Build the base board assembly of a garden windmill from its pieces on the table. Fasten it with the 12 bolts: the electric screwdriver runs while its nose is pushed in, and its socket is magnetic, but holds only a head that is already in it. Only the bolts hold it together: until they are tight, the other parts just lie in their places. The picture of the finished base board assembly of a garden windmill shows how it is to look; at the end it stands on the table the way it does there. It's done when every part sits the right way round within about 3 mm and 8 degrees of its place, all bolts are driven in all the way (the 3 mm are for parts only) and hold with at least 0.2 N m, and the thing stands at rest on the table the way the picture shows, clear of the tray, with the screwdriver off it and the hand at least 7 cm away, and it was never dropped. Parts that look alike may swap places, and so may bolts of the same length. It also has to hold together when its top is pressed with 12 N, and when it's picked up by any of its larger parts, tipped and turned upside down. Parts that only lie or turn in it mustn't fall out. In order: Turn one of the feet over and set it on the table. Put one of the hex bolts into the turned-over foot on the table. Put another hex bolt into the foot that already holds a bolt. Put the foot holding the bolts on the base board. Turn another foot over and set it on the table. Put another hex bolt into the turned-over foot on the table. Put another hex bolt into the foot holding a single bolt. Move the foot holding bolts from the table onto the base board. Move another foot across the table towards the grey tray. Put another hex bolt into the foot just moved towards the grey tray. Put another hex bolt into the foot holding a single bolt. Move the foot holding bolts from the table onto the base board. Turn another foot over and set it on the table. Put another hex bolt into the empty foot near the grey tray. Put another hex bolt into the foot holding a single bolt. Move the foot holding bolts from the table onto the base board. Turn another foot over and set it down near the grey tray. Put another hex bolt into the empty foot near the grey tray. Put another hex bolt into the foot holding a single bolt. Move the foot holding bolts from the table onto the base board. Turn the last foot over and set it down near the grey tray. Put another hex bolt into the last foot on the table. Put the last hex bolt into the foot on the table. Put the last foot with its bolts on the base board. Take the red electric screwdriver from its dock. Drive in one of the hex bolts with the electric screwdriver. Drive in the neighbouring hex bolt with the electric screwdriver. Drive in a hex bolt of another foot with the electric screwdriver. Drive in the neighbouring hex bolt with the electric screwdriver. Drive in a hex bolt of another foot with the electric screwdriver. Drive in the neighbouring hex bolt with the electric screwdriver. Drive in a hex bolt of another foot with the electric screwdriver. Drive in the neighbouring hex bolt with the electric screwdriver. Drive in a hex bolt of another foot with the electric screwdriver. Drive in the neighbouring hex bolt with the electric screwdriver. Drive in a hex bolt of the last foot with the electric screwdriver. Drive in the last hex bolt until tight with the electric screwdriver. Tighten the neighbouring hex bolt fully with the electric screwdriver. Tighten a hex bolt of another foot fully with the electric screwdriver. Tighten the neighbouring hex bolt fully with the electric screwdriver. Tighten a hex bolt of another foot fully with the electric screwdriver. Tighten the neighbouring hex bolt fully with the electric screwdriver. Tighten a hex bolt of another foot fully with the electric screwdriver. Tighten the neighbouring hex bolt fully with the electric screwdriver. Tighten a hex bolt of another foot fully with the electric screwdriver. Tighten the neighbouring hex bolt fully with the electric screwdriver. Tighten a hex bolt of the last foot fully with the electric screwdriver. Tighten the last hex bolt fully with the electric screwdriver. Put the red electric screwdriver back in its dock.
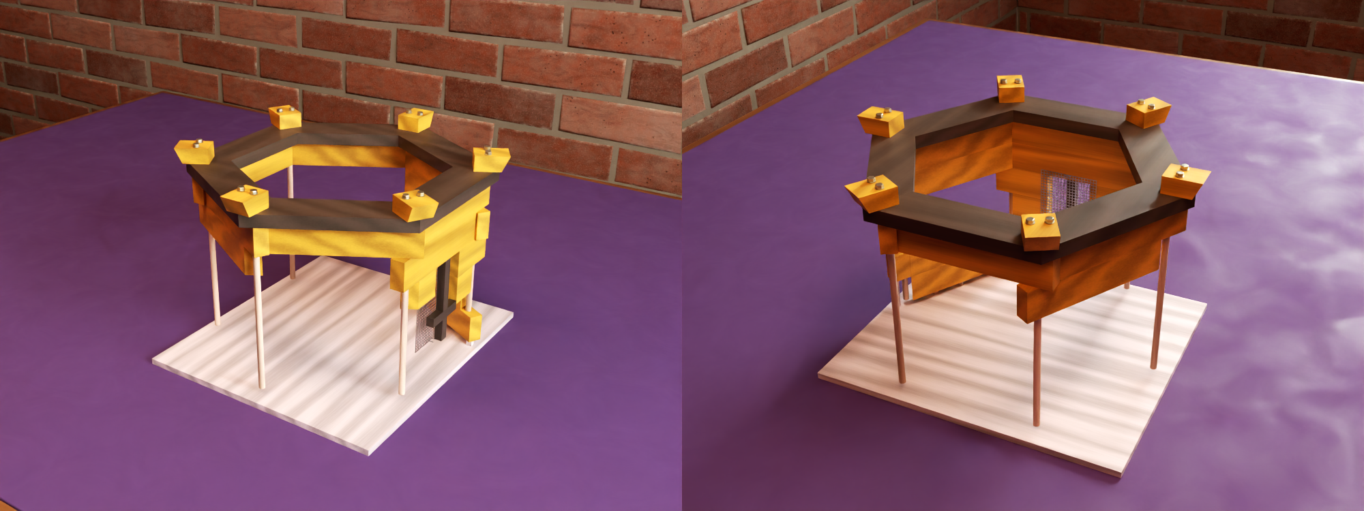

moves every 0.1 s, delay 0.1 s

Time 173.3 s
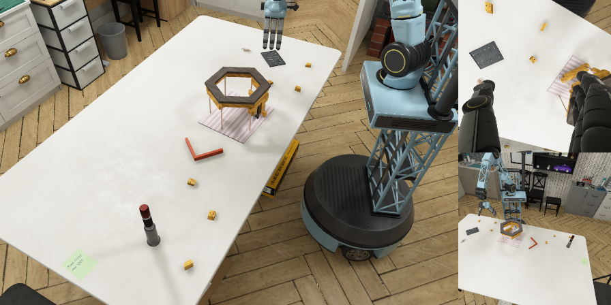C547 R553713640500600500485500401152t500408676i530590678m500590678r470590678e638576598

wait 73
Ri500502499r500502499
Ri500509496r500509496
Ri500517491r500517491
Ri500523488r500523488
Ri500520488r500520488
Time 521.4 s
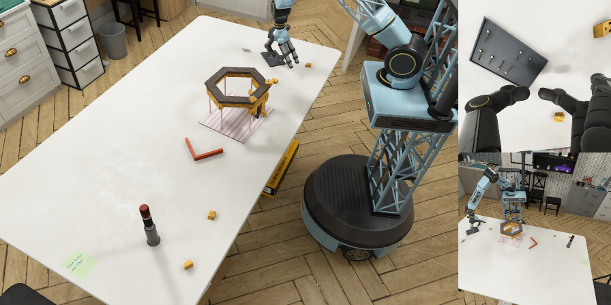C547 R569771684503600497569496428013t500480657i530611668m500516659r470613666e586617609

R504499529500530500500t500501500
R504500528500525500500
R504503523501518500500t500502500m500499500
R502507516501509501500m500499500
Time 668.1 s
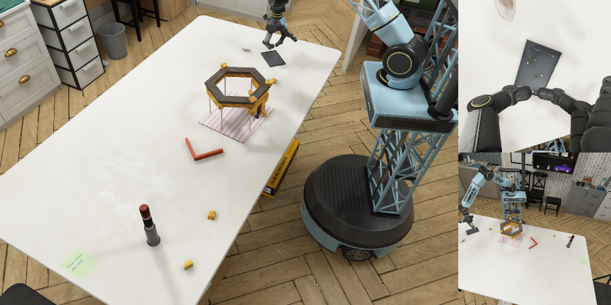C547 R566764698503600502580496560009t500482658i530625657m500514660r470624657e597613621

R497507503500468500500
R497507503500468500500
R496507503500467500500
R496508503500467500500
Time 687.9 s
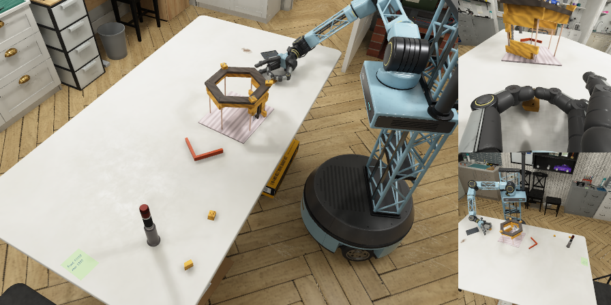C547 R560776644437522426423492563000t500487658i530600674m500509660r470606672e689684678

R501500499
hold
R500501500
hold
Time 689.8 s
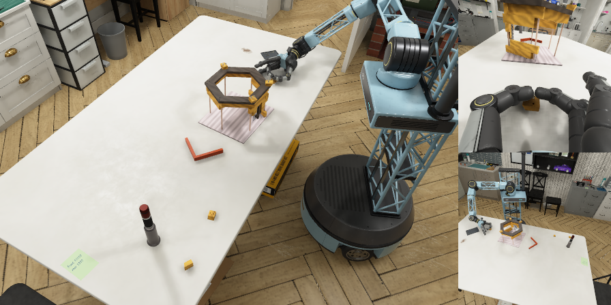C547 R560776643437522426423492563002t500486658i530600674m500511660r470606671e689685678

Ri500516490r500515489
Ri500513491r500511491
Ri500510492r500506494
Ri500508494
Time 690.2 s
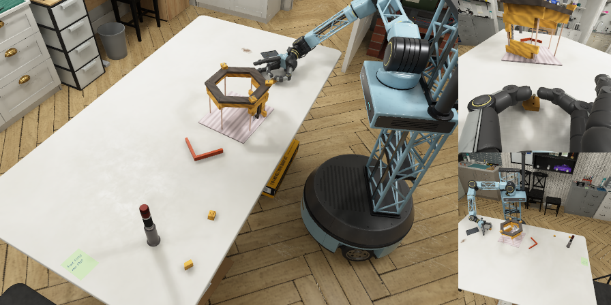C547 R560776643437522426423492563009t500483658i530617663m500515660r470619662e689685678

Ri500506496
hold
Rr500505496
Ri500501499
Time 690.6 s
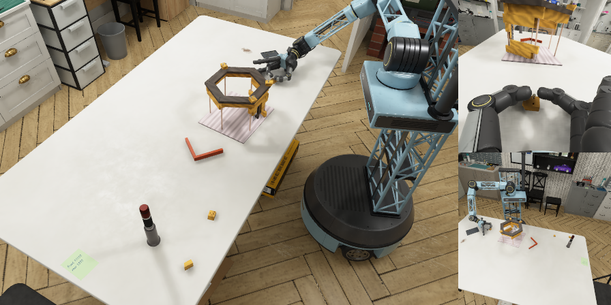C547 R560776643437522426423492563009t500483658i530624658m500515660r470618662e689685678

hold
Rr500504496
hold
hold
Rr500504496
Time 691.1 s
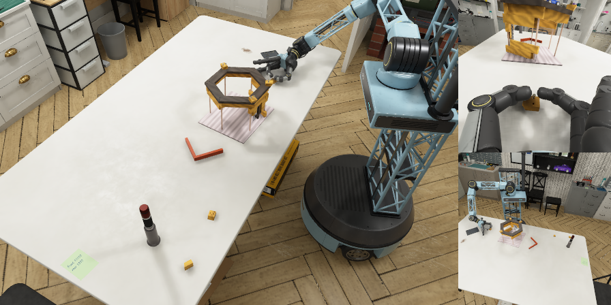C547 R560776643437522426423492563009t500483658i530623658m500515660r470622659e689685678

Rr500503497
hold
hold
Rr500503497
hold
Rr500503497
Rr500503497
hold
Rr500506494
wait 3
Rr500506495
hold
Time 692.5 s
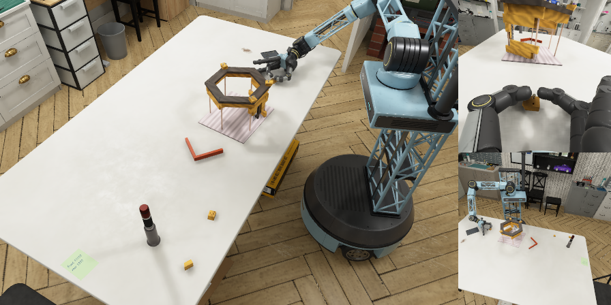C547 R560776643437522426423492563009t500483658i530623658m500515660r470619662e689685678

Rr500504497
Rr500502498
Rr500501499
hold
hold
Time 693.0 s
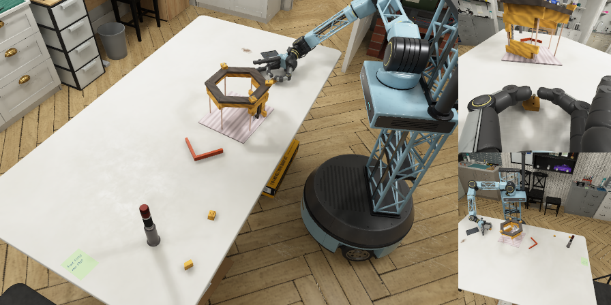C547 R560776643437522426423492563009t500483658i530623658m500515660r470624657e689685678

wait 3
R500495501
R499489504e504493499
R497487511505501496500
R496488519509501492500
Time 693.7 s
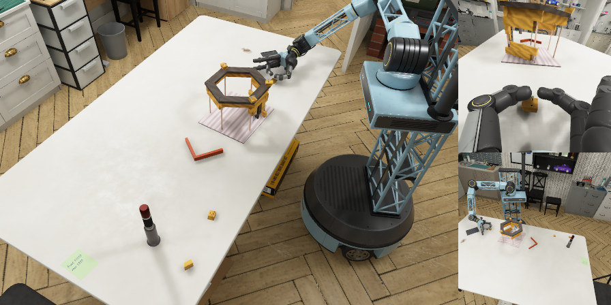C547 R560774645437523426423492563009t500483658i530623658m500515660r470624657e690683678

R494489525515501487500e485450496
R494493527519502484500e484448494
R494494526521502482500e478443490
R494495523522502482500e471441487
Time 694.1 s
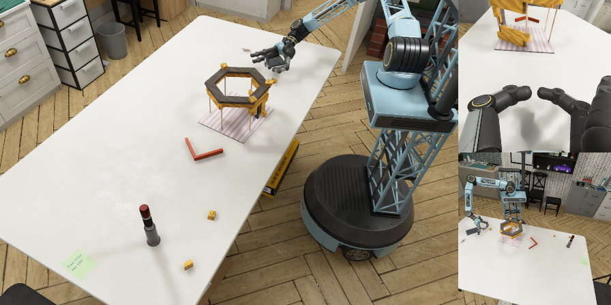C547 R558770655442550435423494564009t500483658i530623658m500515660r470624657e685665677

R494495522522504481500e468440483
R494494521522507480500e464440479
R495496519520509481500e458443475
R495497516518510483500
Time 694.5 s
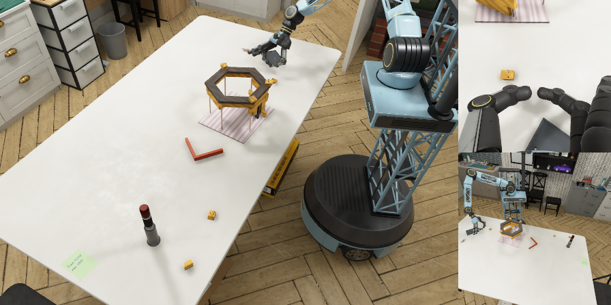C547 R555769666459583462428496569009t500483658i530623658m500515660r470624657e668636668

R498498515516510484500
R498498515514510485500
R500498514512510486500
R502499513511510487500
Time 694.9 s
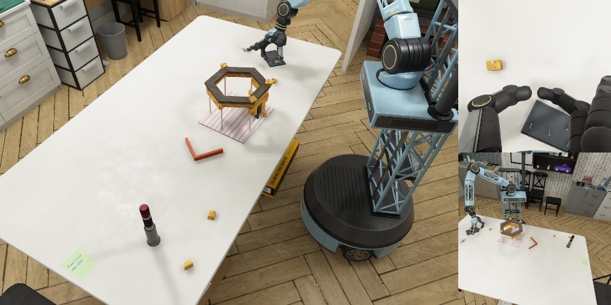C547 R555769672472594481436496577009t500483658i530623658m500515660r470624657e651621658

R503499513510511487500
R504500514509512487500
R507499514508513487500
R511498515507515487500e463493473
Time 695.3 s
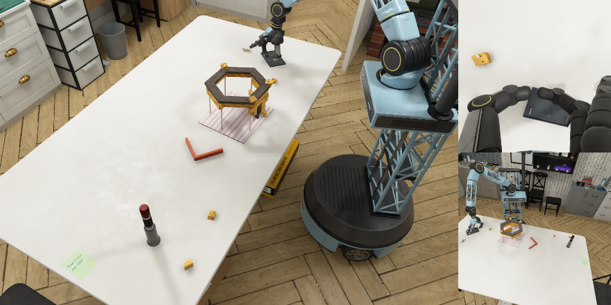C547 R557769679487599497449496586009t500483658i530623658m500515660r470624657e632612645

R523498517505520490500
R536500519502525494500
R542503517501524497500
R538506512500519499500
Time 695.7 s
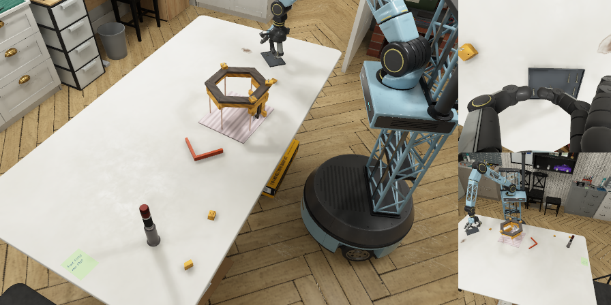C547 R568768686498600503477497597009t500483658i530623658m500515660r470624657e623608637

R524509507500512499500
R513511503
R504510501
hold
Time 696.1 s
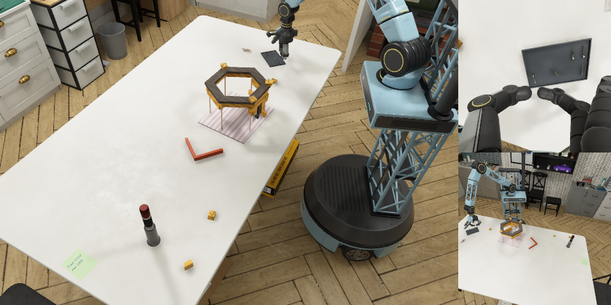C547 R577772688500600503492497600009t500483658i530623658m500515660r470624657e625608638

hold
hold
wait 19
R499504499
R495510499
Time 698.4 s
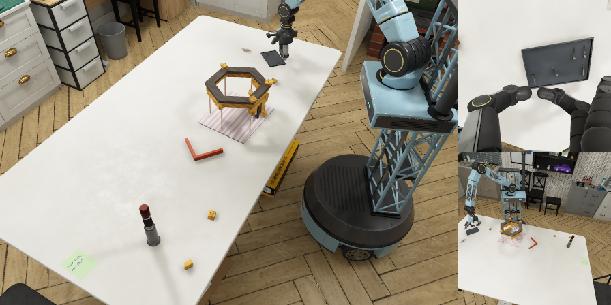C547 R577773689500600503491497600009t500483658i530623658m500515660r470624657e624609638

R493515499500501500500
R494515499
R496513499501501501500
R498510500
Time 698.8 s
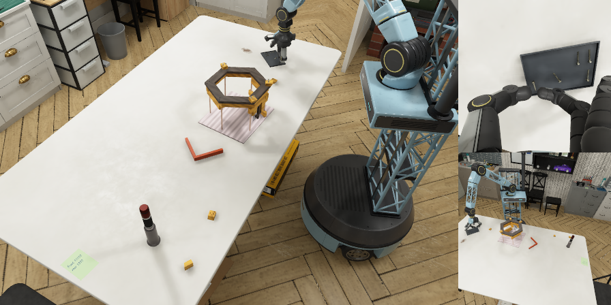C547 R575778688500600503492497600009t500483658i530623658m500515660r470624657e621613640

R499507500
R499505500
R499504500
R499504500
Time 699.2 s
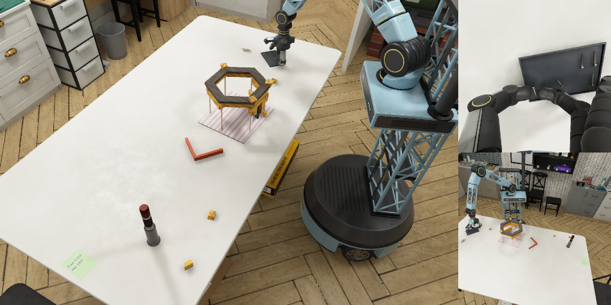C547 R574781688499600504493496600009t500483658i530623658m500515660r470624657e619615641

hold
R499501502
R499501504
R499502504
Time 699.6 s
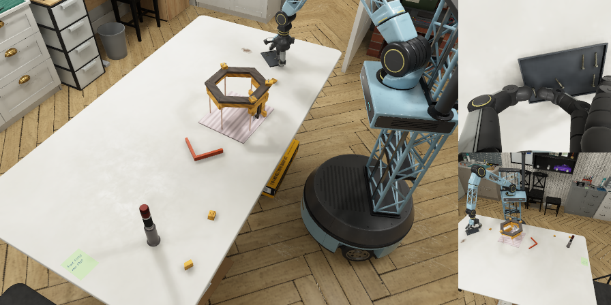C547 R574782689499600504493496600009t500483658i530623658m500515660r470624657e619616641

R499502504
R499501504
R499501503
hold
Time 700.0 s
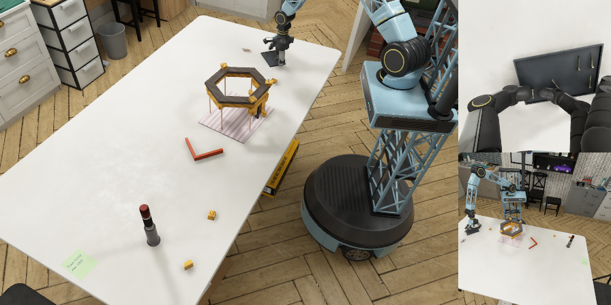C547 R573782691499600504493496600008t500483657i530623658m500515660r470624657e619617642

hold
hold
hold
Rt500499501
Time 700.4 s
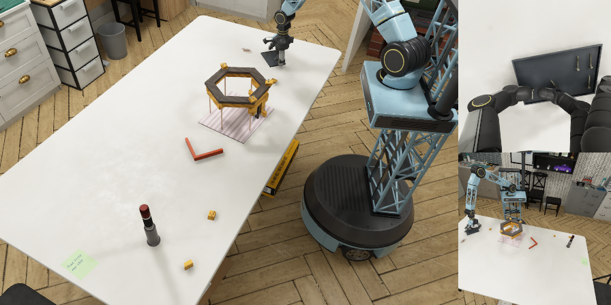C547 R573782691499600504493496600009t500483658i530623658m500515660r470624657e619617642

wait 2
Rt500501501m500498500
Rt500504501m500495500
Rt500505500
Rt500505500m500494500
Rt500504500
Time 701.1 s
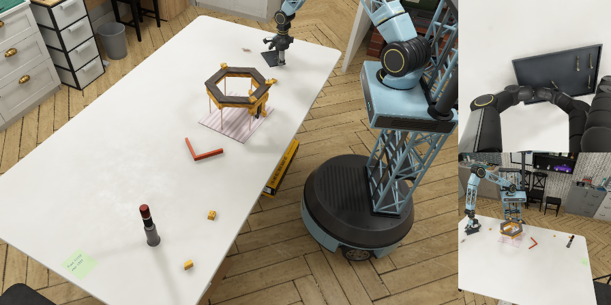C547 R573782691499600504493496600001t500487658i530623658m500511661r470624657e619617642

Rt500499500m500499499
Rt500501498i500499500m500497497r500498502
Ri500497502r500495504
Rt500502498i500496503m500496498r500494505
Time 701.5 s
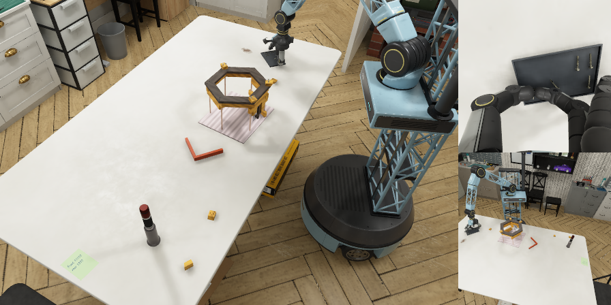C547 R573783691499600504493496600000t500487658i530621660m500510660r470624658e619617642

Rt500502499i500499501r500495504
Ri500501499r500494505
Ri500501499r500494504
R500499500t500503499i500499500m500495498r500495504
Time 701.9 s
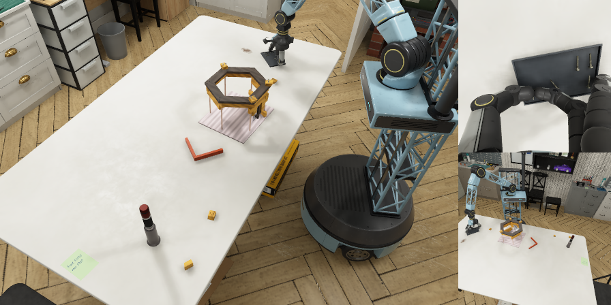C547 R573782691499600504493496600000t500487658i530616665m500509660r470615665e619617642

R500495500t500504498i500498501r500495503e504498501
R500492500i500498501r500493504
R501489500i500499500r500494504
R501490500m500494497r500493504
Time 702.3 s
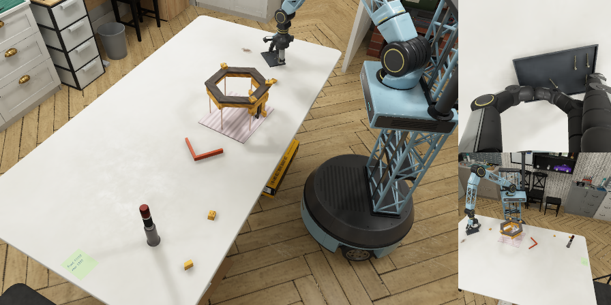C547 R573780691499600504493496600000t500487658i530608670m500509661r470608669e620616642

Rr500493504
Ri500505497r500495503
Rr500496502
hold
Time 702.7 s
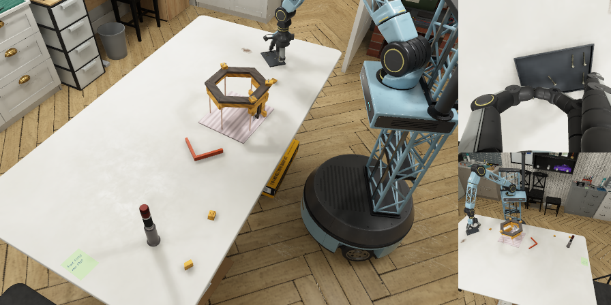C547 R573778691499600504493496600000t500487658i530608670m500509661r470602673e621614641

hold
hold
Ri500501499
hold
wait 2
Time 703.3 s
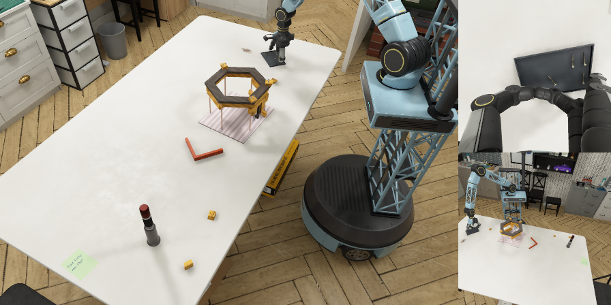C547 R573778691499600504493496600000t500487658i530608670m500509661r470600674e621614641

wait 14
Rm500495497
hold
hold
hold
hold
hold
R500499500
R500493500
R501485500500499500500
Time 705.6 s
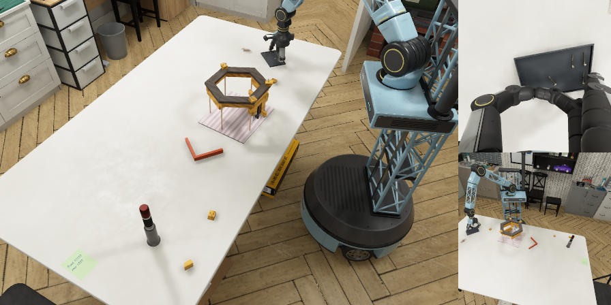C547 R573778691499600504493496600000t500487658i530606671m500509660r470600674e621614641

R500473500500496500500
R499463500500493500500
R498454500500490500500
R499449499500487499500e524474487
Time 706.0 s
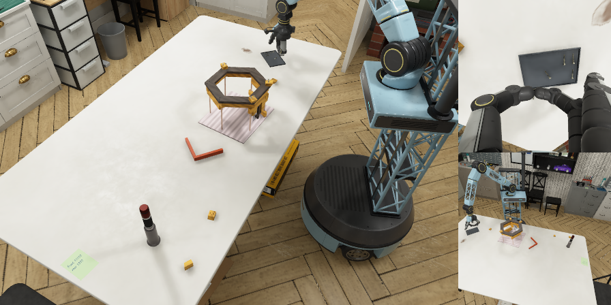C547 R573765691499600504486496599000t500487658i530606671m500509660r470600674e625608637

R499445499499485499500
R500444499499483500500
R502445497498483504500
R505449494496483507500
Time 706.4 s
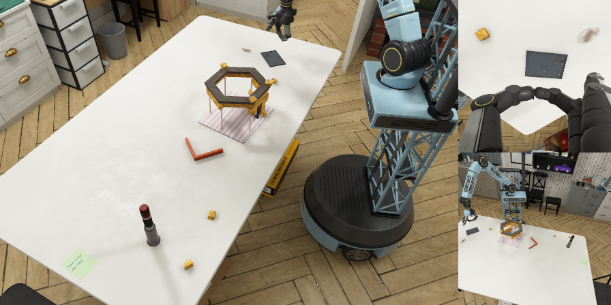C547 R573742690497600504464495593000t500487658i530606671m500509660r470600674e635596631

R508459488494484510500e541482491
R508471480492485512500e535484490
R509487472490487514500e529489494
R511499469489487515500e526495500
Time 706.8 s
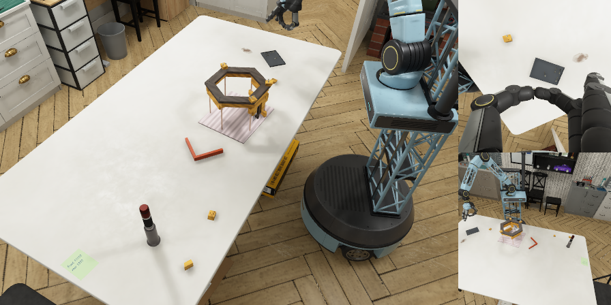C547 R575727684483598494444495583000t500487658i530606671m500509660r470600674e651587625

R513513468487488516500e526504512
R512520467485488517500m500495498e525513522
R511527467483488517500e526524535
R509530468481488518500e527535545
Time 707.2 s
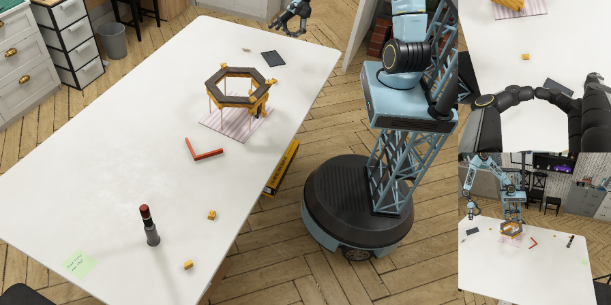C547 R580732669464589473431494572000t500487658i530606671m500509661r470600674e661588628

R505530471481490518500
R502529473482493516500
R498529475483496515500e522551547
R493530476483497514500e510551543
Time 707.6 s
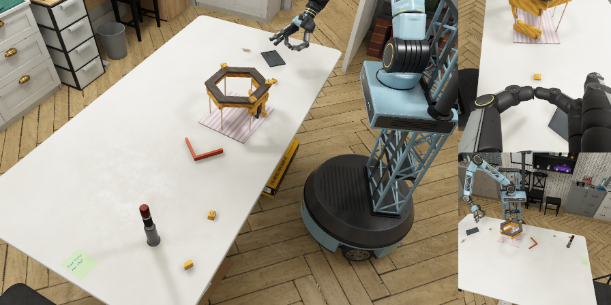C547 R581743656451570448423494564000t500487658i530606671m500509661r470600674e672603646

R489533479484499513500e497552539
R484534482485499513500e486554535
R480534486485499512500e477556531
R477534489486499512500e471558528
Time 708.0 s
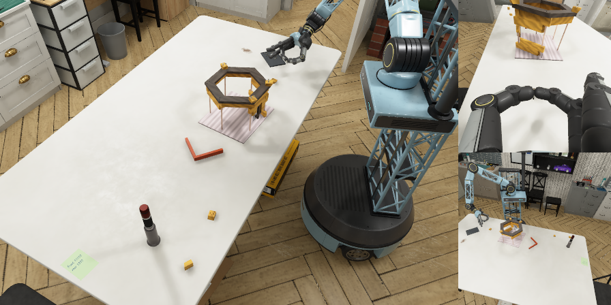C547 R575756648441546433423493563000t500487658i530606671m500509661r470600674e672624662

R477535490487499510500e475559525
R478535491489500509500
R483530494493500506500
R490522496497501503500
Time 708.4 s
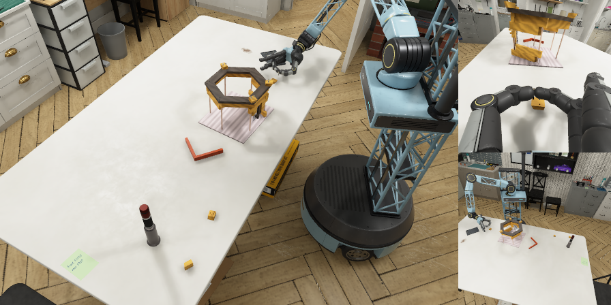C547 R565771644437523426423493563000t500487658i530606671m500509661r470600674e662654674

R495511498
R499504499
R500500501500500500500
R501500500
hold
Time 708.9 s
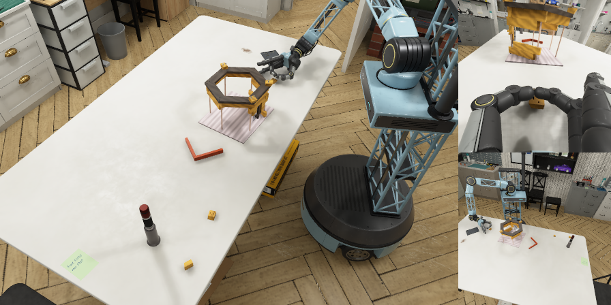C547 R564774644437522426423492563000t500487658i530606671m500509661r470600674e661658675

R500500500
hold
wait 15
R498499503
R497499505
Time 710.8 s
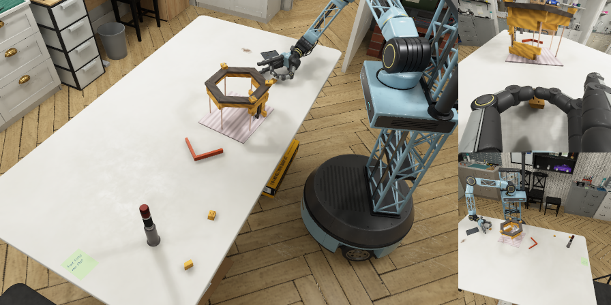C547 R564774644437522426423492563000t500487658i530606671m500509661r470600674e661658675

R496500505
R497501504
R498502503
R499502502
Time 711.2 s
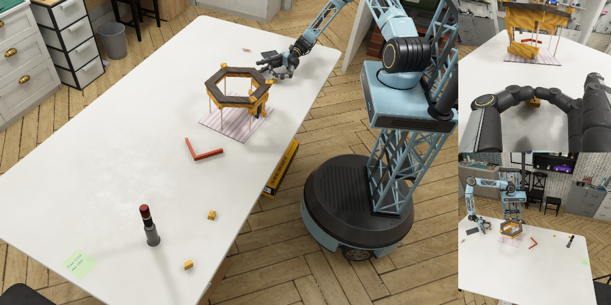C547 R562774646437522426423492563000t500487658i530606671m500509661r470600674e660659675

hold
R500501500
hold
hold
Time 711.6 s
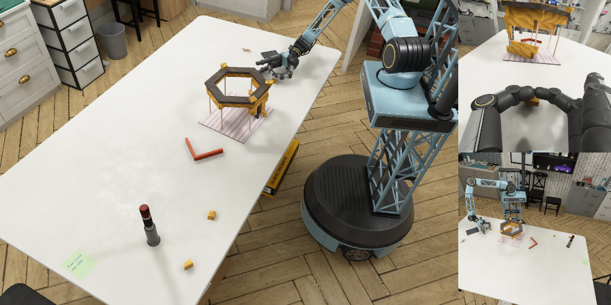C547 R562775646437522426423492563000t500487658i530606671m500509661r470600674e660659675

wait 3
R499500499
hold
R499500499
hold
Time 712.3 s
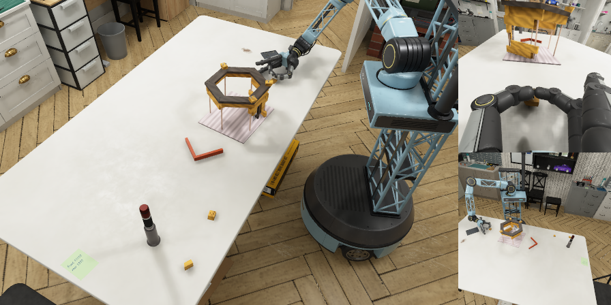C547 R562775646437522426423492563000t500487658i530606671m500509661r470600674e660660675

R499500500
hold
R499500499
hold
R500501499
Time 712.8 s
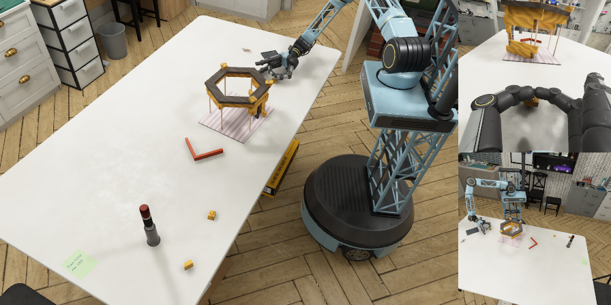C547 R561775646437522426423492563000t500487658i530606671m500509661r470600674e660660675

hold
hold
hold
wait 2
R500501499
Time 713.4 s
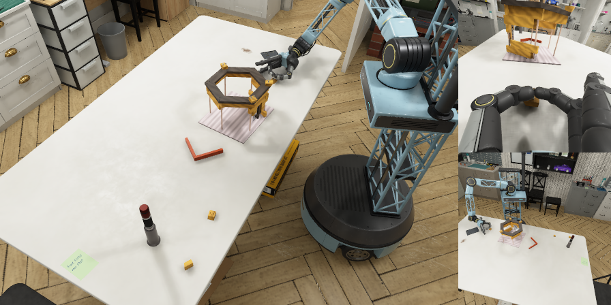C547 R561775646437522426423492563000t500487658i530606671m500509661r470600674e660660676

hold
R499501500
hold
hold
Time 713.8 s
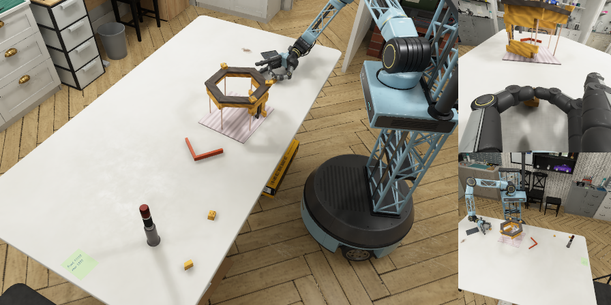C547 R561776646437522426423492563000t500487658i530606671m500509661r470600674e659660676

R501500500
hold
hold
hold
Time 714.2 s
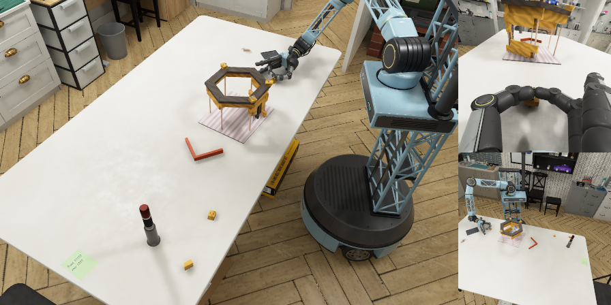C547 R562776646437522426423492563000t500487658i530606671m500509661r470600674e660660676

R499500500
hold
R499500499
R500500499
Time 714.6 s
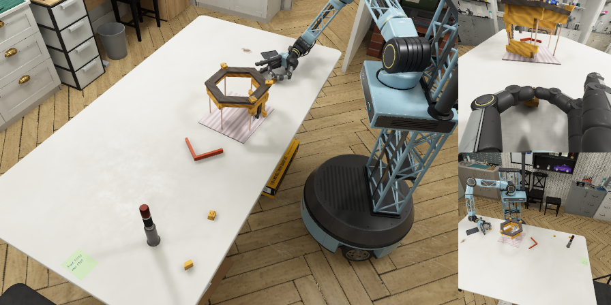C547 R561776646437522426423492563000t500487658i530606671m500509661r470600674e659660676

R500501500
hold
R500501500
R501501500
